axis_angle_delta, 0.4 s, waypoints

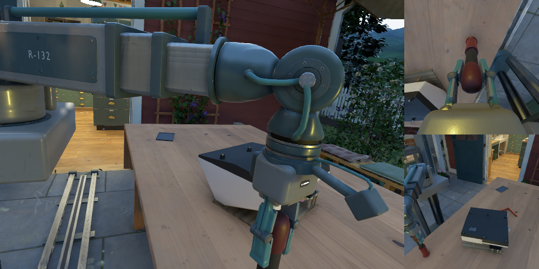R 467 -361 934, 0 0 -100, -96 -27 0, 33. Base. Camera 261 -583 1163, 35 90 -26, 94 -33 10

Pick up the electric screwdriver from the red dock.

position: 0.0 -0.1 1.7; gripper: 1.5
